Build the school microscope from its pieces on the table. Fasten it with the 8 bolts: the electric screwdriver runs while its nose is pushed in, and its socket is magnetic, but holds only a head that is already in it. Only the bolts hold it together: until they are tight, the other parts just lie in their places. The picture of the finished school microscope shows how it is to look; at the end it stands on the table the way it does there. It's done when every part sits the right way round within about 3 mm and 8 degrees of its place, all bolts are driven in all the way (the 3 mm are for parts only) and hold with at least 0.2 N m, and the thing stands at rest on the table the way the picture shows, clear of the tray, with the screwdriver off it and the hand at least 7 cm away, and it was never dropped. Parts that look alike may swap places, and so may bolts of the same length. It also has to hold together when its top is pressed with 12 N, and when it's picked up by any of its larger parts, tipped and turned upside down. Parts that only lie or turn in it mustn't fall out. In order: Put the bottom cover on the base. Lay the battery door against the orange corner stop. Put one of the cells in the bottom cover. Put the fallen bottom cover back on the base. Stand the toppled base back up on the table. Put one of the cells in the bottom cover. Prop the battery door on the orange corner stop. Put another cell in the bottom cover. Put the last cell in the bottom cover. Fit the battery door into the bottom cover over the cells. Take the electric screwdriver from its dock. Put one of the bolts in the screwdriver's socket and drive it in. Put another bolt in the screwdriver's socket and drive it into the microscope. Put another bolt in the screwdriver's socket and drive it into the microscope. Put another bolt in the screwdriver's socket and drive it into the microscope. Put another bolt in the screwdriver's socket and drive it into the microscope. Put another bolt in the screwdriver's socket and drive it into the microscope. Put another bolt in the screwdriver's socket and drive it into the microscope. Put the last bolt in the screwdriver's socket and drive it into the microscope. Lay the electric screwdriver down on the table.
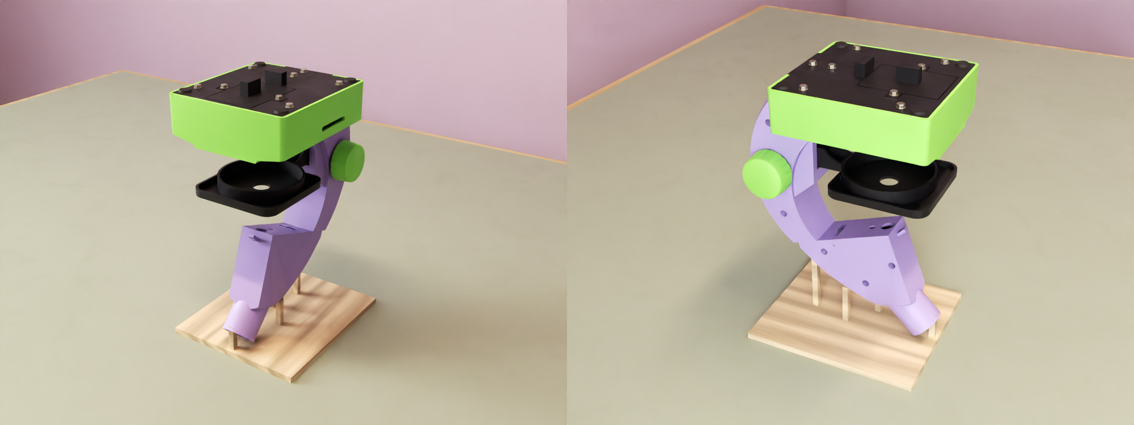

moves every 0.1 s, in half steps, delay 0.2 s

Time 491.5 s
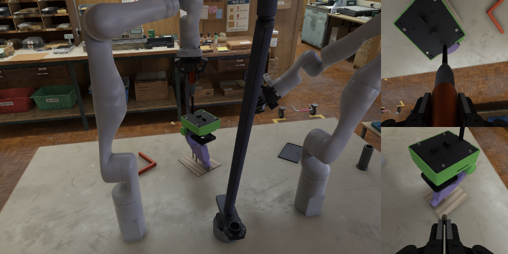C530 R554639513426567503504500600002e651540457 L498600525502595532400501504034e439532446

hold
hold
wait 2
L498512499498498499500
L498504499498496499500
L500498500500494500500
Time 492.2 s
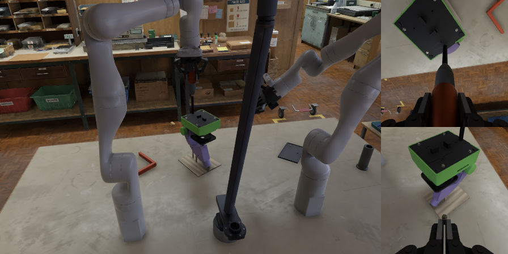C530 R554639513426567503504500600002e651540457 L498600525502595532400501504034e439532446

L502498501500494500500
L502496501
L500492500
L500482500
L501470498
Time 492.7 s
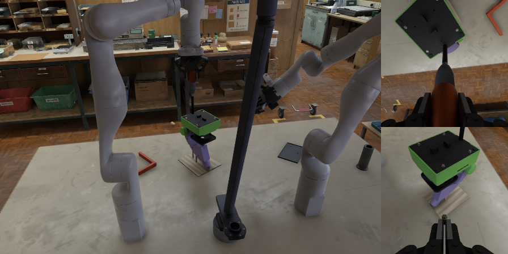C530 R554639513426567503504500600002e651540457 L498599525501595532400501500034e440532447

L524460490501500489500
L547460480501500478500
L570468467500502466500
L582484460500504457500
L584502461499506454500e475490441
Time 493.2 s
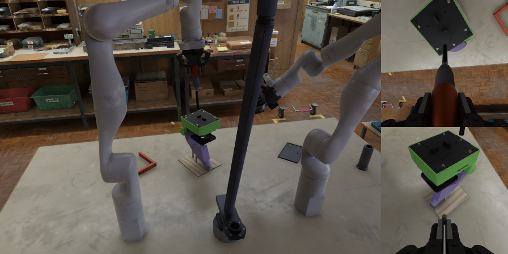C530 R554639513426567503504500600002e651540457 L505591522512594533401512500034e439531442

L576512468499504454500e472494451
L556520480497504462500
L535520489500504475500
L514516499500502487500
hold
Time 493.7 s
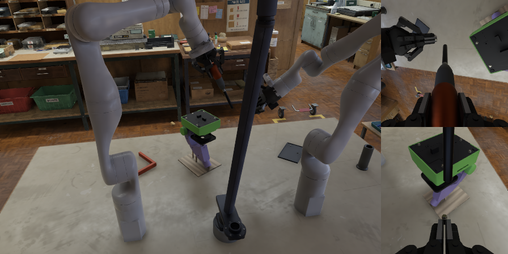C530 R554639513426567503504500600002e651540457 L524593514546583531412547504034e434529431

L500500500
L501498498498500499500
hold
hold
hold
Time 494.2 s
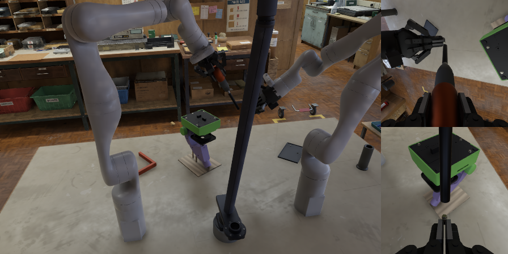C530 R554639513426567503504500600002e651540457 L525595513549582530414550504034e434529430

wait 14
L502500501
L504506500
L507512499
L511516497
L513514498
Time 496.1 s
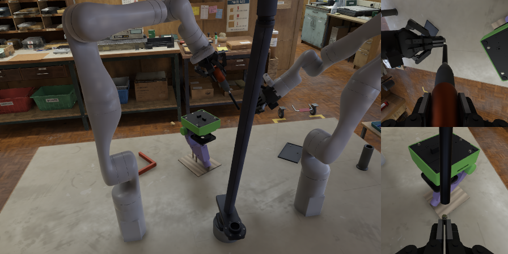C530 R554639513426567503504500600002e651540457 L526596513549582530414550504034e434529431

R500498500 L510512498
L504506502
L503502504
hold
L500502500
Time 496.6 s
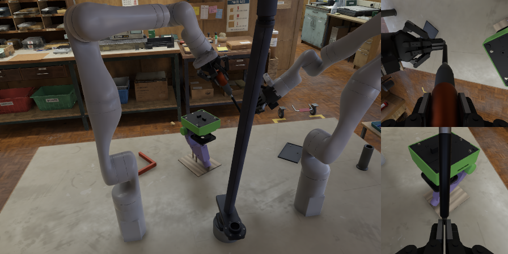C530 R554638513426567503504500600002e650540457 L528599513549582530414551504034e434530434

L499502497
hold
L502500496
L504500497
L505500498
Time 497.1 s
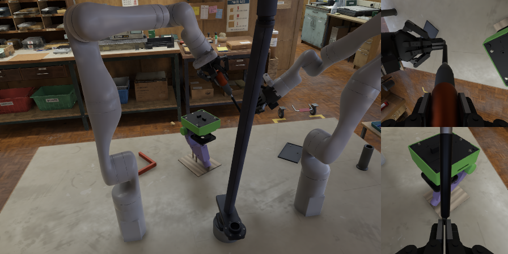C530 R554639512426567503504500600002e650540457 L528599513549582530414551504034e434529433

L504500500
L504500502
L503502504
L501502503
L503504499
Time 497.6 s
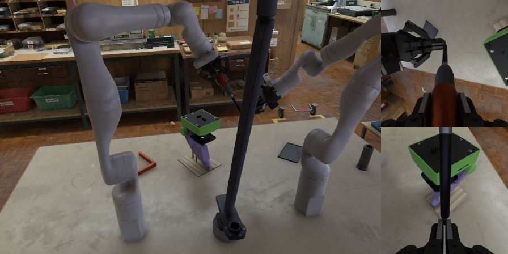C530 R554639513426567503504500600002e650540457 L528599513549582530414550504034e434530434

L504506497
hold
hold
hold
hold
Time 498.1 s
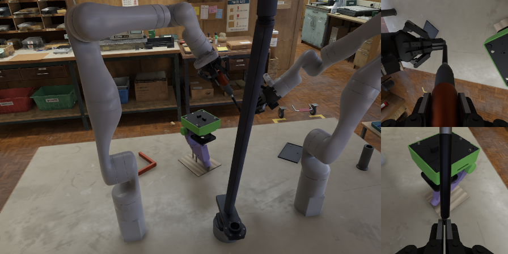C530 R554639513426567503504500600002e650540457 L529600513549582530414550504034e434530434

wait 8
L499500497
L496496498
hold
L501498503500500500500
L501500503
L499500502
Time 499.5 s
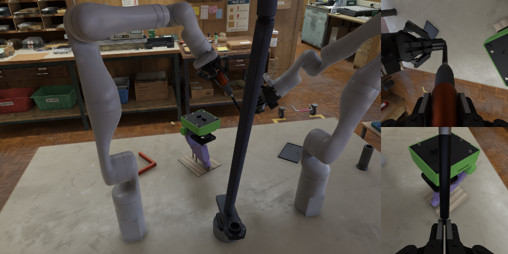C530 R554638513426567503504500600002e650540457 L528599513549582531414551504034e434529433

L499500497
L500500496
hold
L503500499
hold
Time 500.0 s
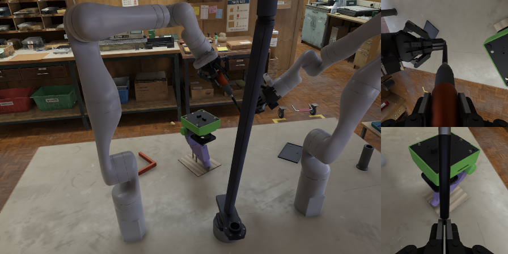C530 R554638512426567503504500600002e650540457 L528599513549581531414551504034e434529432

L502500501
L501500503
L501502503
hold
L503504499
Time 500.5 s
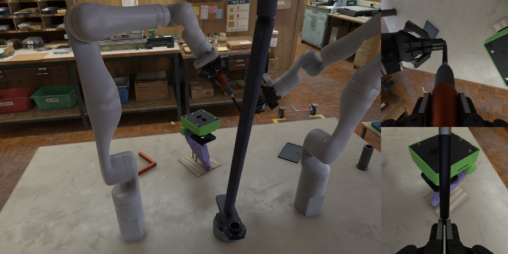C530 R554639513426567503504500600002e650540457 L528599513549582530414551504034e434530433

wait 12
L503504499
L503506499
L505508498
L505510498
L505510498
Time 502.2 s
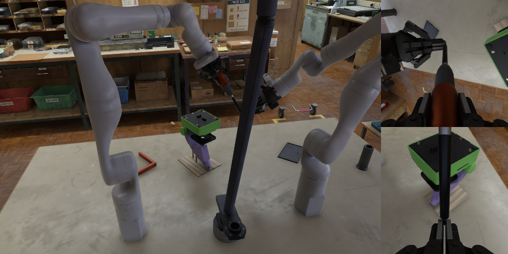C530 R554639513426567503504500600002e650540457 L529600513549581530414551504034e434530434

hold
L503504499
L501498498
L499496497
hold
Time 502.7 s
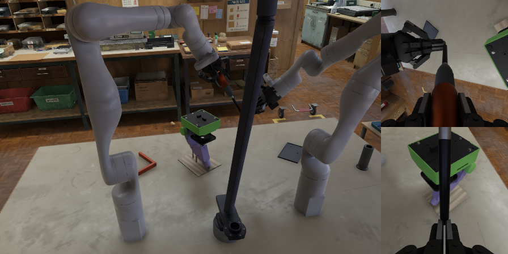C530 R554639513426567503504500600002e650540457 L529601513549582530414551504034e434530434

L501500498
hold
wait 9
R497500501499500502514
R497500501499500502505
hold
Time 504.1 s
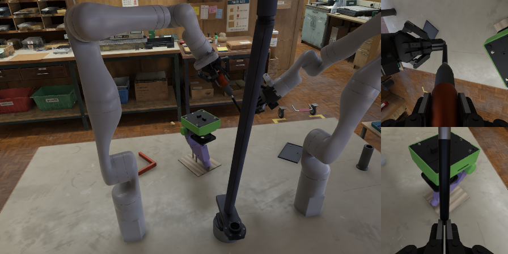C530 R554639512426567503504500600002e651540457 L529600513549582531414550504034e434529433

hold
hold
R502500501
hold
hold
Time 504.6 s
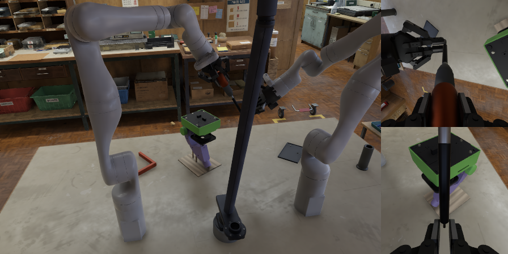C530 R554638512425567503504500600011e651540458 L529601513549581531414551504034e434529433

R506498501 L497492501
R518494500 L493484501
R537498504500502496500 L477472506500500504500
R562510508497502489500 L451462510501500514500
R579524513495504484500 L432458518502500526500
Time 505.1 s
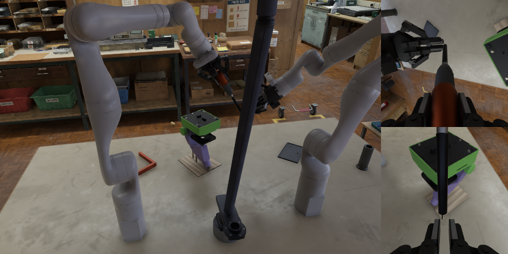C530 R558638513426567503505500600011e651540454 L527597513548582531413550504034e434529432

R584538517495504479500 L421464526502498535500
R580550515493504476500 L418472531503498542500e510506546
R585558520492506473500 L418484531503500545500e523506551
R590562518493508471500 L429498528502500544500
R591564521494508469500 L457512518502498535500
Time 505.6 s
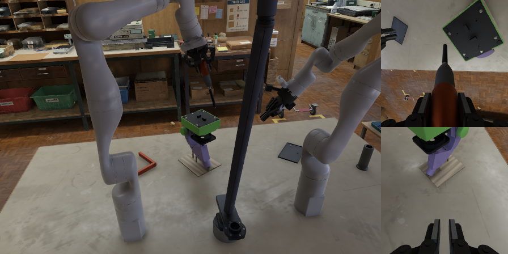C530 R580649517440580502509504599011e648538455 L506589519520593532402519505034e436530439

R591564521495508468500 L482520509501498523500
R591564521495508468500 L497514501
R593562522495510468500 L497506501
R594562523495510468500
R594562523497510467500 L500498500
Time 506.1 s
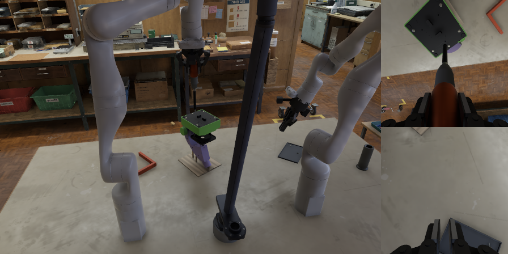C530 R604666522464593501519506598011e646539464 L501592522503594533400502504034e439532446

R591564521499508468500
R581566518498508470500
R559570513498508470500
R535570507499508472500
R514556503500506479500
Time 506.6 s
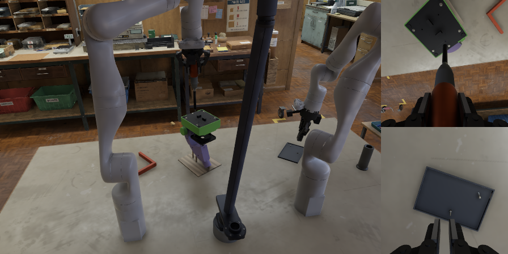C530 R627684528489599500528503596011e644543479 L500592522503594533400501504034e439532446

R503538499500504487500
R498518499
hold
hold
hold
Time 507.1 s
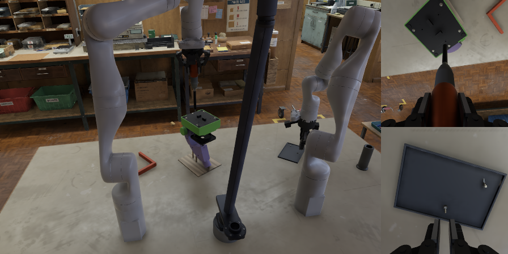C530 R629693528499600500532501595011e638545489 L501592522503594533400502504034e439532446

hold
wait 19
R500502500 L500500500
R495510502 L499508497
R486520504 L498518495499500502500
R481528506 L497522496
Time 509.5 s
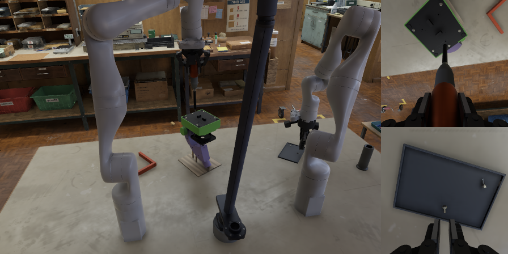C530 R628694528499600500532500595011e638545490 L500593522503594533400502504034e439532445

R477532508 L501518498
R484528505501502498500 L498508499
R495520502501500498489
R500510500
R498504499500500500500 L498500499
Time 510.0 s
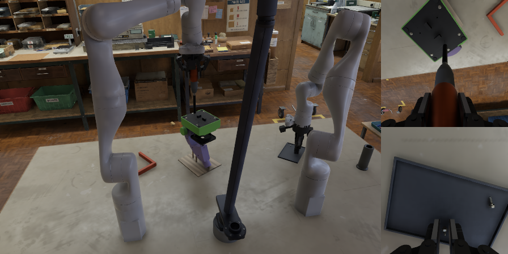C530 R624701529500600500532500595011e635549498 L500597521502595533400501504034e439531445

L501500498
L502500496
R495502502 L504500500
R489500503
R486500506 L500500504
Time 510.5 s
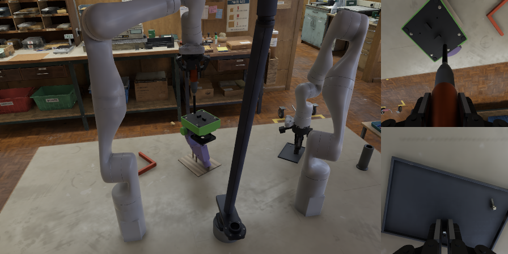C530 R624701529500600500532500595006e634549498 L500597521502594533400501504034e439531445

R488500505500500500515 L498502504
R494500503500500500505 L496502503
R497500501 L496502498
L498504499
L501506498
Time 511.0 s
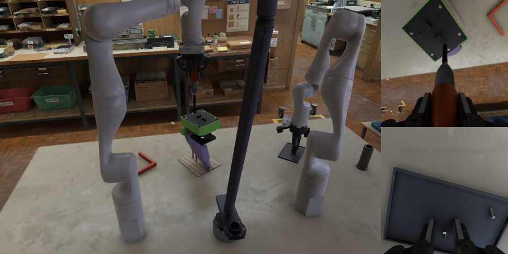C530 R621701530500600500532500595015e632549499 L500597521502595533400501504034e439531445

L502506501
hold
hold
L500506500
hold
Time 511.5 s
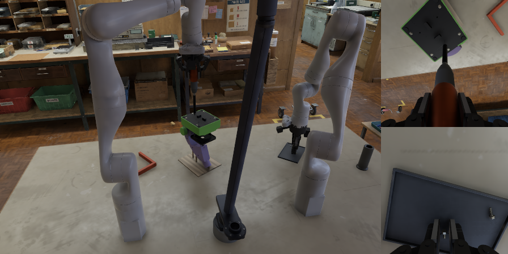C530 R621701530500600500532500595011e632549499 L500597521502594533400501504034e439531445

hold
R500498500 L500504500
R500488500 L502500501
R505476498500500500503
R516462495 L501502503
R523460494
R522476493500500500494
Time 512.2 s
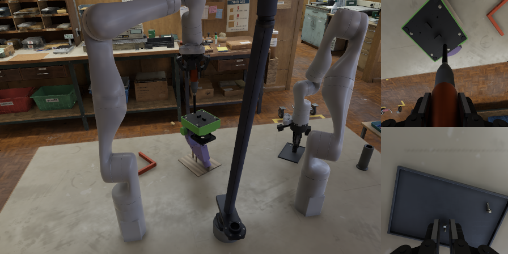C530 R623696529500600500532500595015e634547494 L501597521502595532400501504034e439532445

R514494494 L498502499
L501502498
R502500501
L504502500
hold
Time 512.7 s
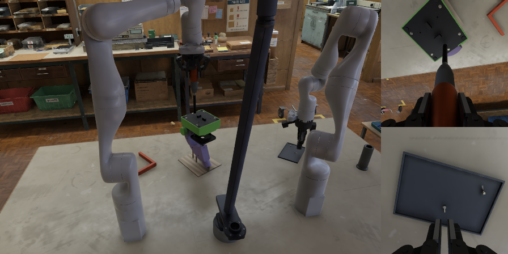C530 R626693529500600500532500595008e636545490 L501597521502594533400501504034e439531445

L501502503
L499502502
L497502501
L497498496
L499498497
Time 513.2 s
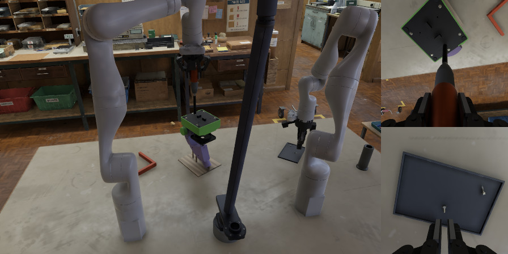C530 R626693529500600500532500595008e636545490 L500598522502595532400501504034e439532445

L503502499
hold
hold
hold
hold
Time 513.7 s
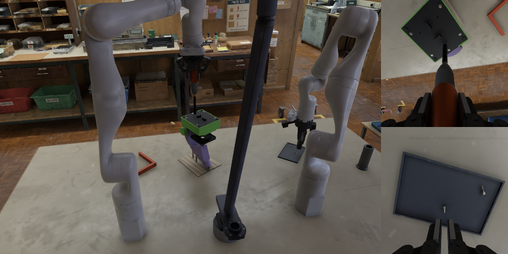C530 R626693529500600500532500595008e636545490 L501598521502594533400501504034e439532445

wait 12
R500502500
R501512498 L500502500
R501524498 L500504500
R501532498 L500508500
R500532500 L498510499
R500526500 L500512500498500499500
